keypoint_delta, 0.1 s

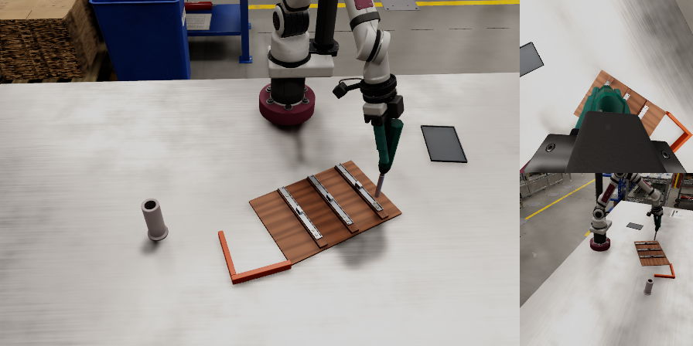R 272 645 684, 27 95 -18, -56 1 -83, 27. Camera 1591, 0 72 70, 100 0 0

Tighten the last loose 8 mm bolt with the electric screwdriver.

R498512502485500476516500521
